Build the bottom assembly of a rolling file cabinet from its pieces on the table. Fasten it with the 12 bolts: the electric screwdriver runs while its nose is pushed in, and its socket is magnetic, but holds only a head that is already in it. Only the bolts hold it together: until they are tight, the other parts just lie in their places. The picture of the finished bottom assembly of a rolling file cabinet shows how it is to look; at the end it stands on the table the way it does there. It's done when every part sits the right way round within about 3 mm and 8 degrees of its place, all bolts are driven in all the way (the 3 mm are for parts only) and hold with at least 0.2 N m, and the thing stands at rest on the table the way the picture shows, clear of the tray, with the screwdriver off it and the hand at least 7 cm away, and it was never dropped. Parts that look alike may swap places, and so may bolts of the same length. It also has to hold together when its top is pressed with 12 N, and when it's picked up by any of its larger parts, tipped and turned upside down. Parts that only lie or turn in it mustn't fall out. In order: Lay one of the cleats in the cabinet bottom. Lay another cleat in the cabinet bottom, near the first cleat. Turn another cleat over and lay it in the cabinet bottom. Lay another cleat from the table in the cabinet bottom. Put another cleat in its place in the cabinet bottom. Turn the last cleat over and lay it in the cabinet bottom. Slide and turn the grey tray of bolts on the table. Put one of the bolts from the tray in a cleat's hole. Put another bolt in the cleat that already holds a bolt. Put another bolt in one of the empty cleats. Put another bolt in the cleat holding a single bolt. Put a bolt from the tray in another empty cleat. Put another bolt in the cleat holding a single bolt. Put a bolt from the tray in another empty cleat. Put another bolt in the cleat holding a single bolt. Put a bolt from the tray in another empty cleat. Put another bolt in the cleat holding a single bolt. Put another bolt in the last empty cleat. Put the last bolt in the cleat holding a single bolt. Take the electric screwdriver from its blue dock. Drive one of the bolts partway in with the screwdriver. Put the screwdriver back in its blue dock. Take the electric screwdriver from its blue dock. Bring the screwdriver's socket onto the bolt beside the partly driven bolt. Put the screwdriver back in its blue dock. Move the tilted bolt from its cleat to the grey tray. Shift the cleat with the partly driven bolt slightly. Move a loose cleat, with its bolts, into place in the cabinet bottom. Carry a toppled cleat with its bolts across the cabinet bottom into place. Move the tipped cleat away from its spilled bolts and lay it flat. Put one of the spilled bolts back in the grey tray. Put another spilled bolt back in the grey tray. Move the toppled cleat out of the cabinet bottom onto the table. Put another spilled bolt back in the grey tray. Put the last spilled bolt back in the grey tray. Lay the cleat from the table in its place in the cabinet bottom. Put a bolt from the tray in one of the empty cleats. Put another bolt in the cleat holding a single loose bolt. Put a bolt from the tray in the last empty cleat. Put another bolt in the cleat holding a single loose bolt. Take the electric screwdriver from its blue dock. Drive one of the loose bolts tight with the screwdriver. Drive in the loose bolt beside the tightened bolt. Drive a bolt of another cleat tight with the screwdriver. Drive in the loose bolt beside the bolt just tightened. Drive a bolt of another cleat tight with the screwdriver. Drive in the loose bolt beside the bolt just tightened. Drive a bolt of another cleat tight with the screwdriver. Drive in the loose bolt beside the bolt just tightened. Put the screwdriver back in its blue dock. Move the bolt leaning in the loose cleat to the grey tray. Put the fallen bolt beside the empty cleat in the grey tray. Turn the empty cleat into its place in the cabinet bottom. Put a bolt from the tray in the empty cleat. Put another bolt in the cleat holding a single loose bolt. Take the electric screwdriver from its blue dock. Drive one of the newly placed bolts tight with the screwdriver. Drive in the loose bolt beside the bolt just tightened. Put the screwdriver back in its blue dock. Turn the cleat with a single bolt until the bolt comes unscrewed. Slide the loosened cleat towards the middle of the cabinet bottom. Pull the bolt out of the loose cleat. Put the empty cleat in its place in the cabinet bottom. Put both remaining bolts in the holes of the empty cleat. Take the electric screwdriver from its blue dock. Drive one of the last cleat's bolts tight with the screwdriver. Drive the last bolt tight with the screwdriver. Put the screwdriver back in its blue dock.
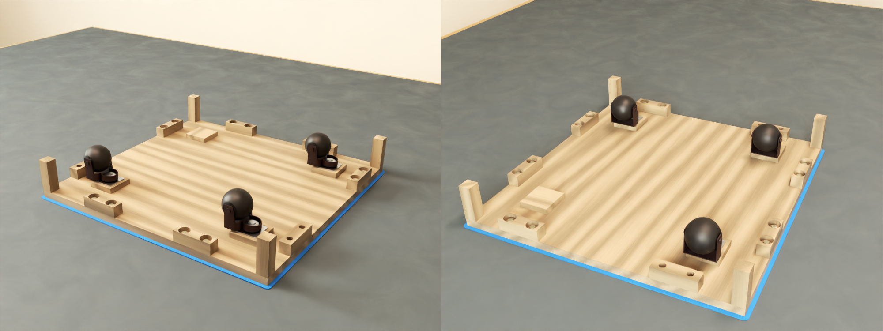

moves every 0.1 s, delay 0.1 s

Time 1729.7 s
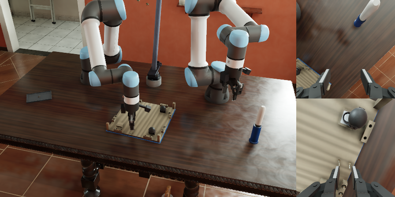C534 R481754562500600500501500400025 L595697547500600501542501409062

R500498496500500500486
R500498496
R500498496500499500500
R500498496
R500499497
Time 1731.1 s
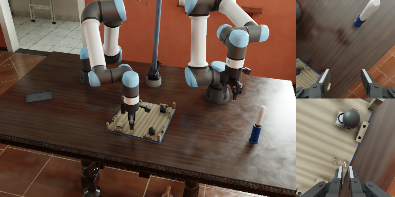C534 R481753559500600500502500400011 L595697547500600501542501409062

R500506501
R500505500
R500505499
R500505500
R500505500
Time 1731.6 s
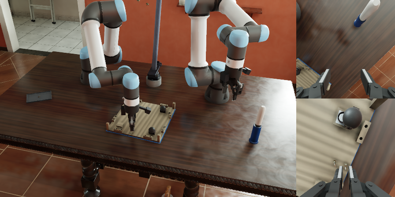C534 R481756559500600500502500400011 L595697547500600501542501409062

R500506500
R500506500
R500505501
R500505501
R500506500
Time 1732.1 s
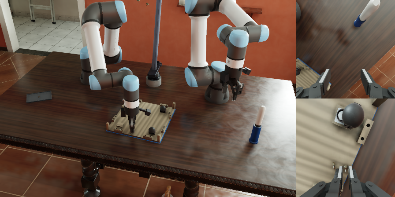C534 R481758559500600500502500400011 L595697547500600501542501409062

R500506500
R500505500
R500505500
R500505500
hold
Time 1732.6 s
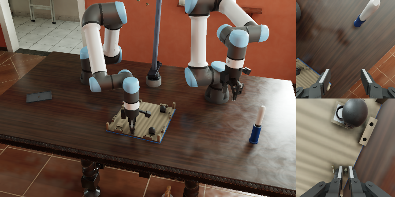C534 R481762559500600500502500400011 L595697547500600501542501409062

R500500500
hold
hold
hold
hold
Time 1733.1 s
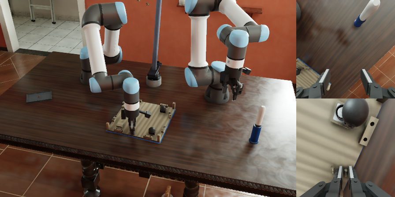C534 R481762559500600500502500400011 L595697547500600501542501409062

hold
hold
hold
hold
hold
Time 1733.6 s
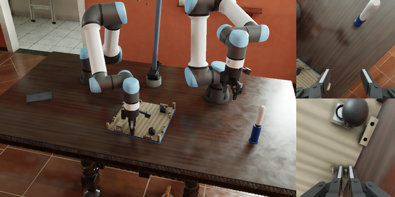C534 R481762559500600500502500400011 L595697547500600501542501409062

R500499500
R500499500500500500488
hold
hold
hold
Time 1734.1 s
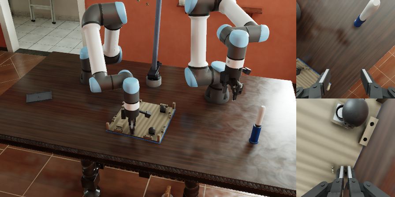C534 R481761559500600500502500400006 L595697547500600501542501409062

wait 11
R500499500
R500497500
R499493500
R497488502500501500500
R494484504500503500500
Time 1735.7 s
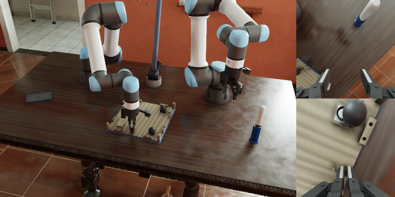C534 R480758560500600500502500400006 L595697547500600501542501409062

R487483509500506500500
R478484514500508500500
R468488521500512500500
R460491526501514500500
R457493528501516500500
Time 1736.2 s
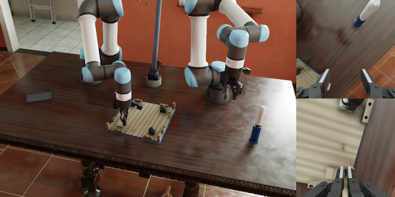C534 R469751567500600499486499401006 L595697547500600501542501409062

R456494528501517501500
R455495529501517501500
R455496529500516501500
R456497528500516501500
R457497527501517501500
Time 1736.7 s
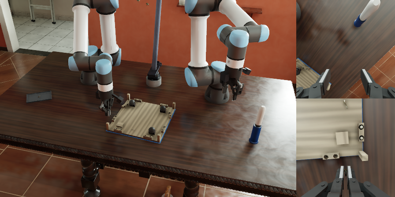C534 R443748584500600499454499411006 L595697547500600501542501409062

R456497528501517500500
R456497530501517501500
R456499531501517501500
R456501531501517501500
R456502530501517501500
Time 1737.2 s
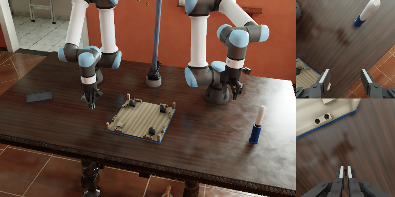C534 R419748601501600499429500430006 L595697547500600501542501409062

R455501529501517501500
R455502528501517501500
R455503529501517501500
R456504529501517501500
R457504528501517501500
